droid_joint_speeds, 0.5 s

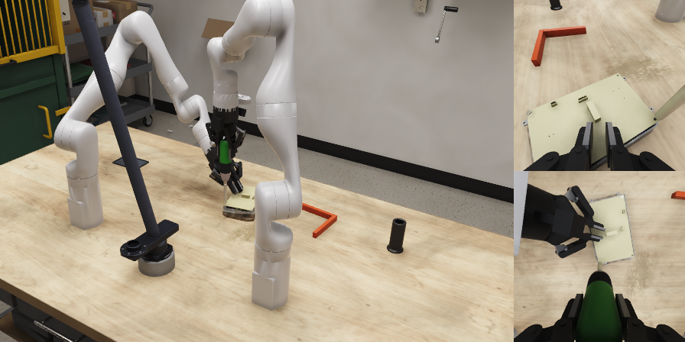R joints 44 20 -8 97 3 62 -53, 331 -2 230, 1 2 -100, 0 -100 -2, 36. L joints -9 54 -33 111 -47 31 136, 411 13 64, -19 -72 -67, -97 26 0, 14. Camera -912 -861 917, 77 46 -45, 52 -85 2

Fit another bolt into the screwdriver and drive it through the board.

[0.00, 0.00, 0.00, 0.00, 0.00, 0.00, 0.00, 0.70, 0.00, 0.00, 0.00, 0.00, 0.00, 0.00, 0.00, 0.84]
